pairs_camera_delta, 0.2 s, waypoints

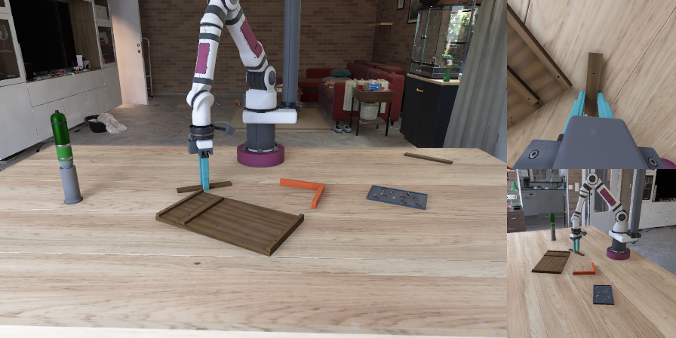R -142 43 1045, 0 94 34, -34 -32 88, 23. Camera 410, 0 -94 -34

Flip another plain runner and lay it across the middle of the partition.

position x=+1 y=-19 z=-10 rotation rx=+0.2 ry=-0.7 rz=-0.4 grip=-21
